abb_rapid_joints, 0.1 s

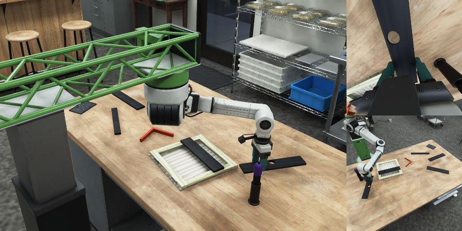R joints -44 66 96 88 -67 -84 -20, 800 -51 84, 0 1 -100, -46 -89 0, 59. Torso joints 468. Base. Camera -320 -838 1077, 55 68 -49, 78 -63 -1
MoveAbsJ [-43.7,66.5,95.9,88.3,-66.5,-84.2,-19.8], vmax, fine, tool0;
g_MoveTo 58.7;
Set_torso [468.1];
Set_base [0.0,0.0,0.0];

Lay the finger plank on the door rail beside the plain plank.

MoveAbsJ [-46.4,66.2,95.7,89.5,-66.1,-84.9,-27.6], vmax, fine, tool0;
g_MoveTo 48.8;
Set_torso [467.0];
